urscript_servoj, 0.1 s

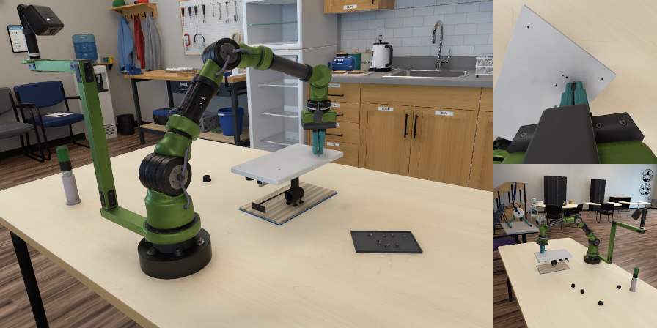R joints -3 36 -23 76 -4 79 -85, 504 -90 912, 7 6 -100, 64 -77 0, 6. Camera -481 -666 1258, 71 63 -32, 65 -76 -6
servoj([-0.0479, 0.6348, -0.3963, 1.3343, -0.0678, 1.3857, -1.4822])
rq_move(237)

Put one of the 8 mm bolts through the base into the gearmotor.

servoj([-0.0474, 0.6362, -0.3950, 1.3384, -0.0643, 1.3782, -1.4808])
rq_move(236)
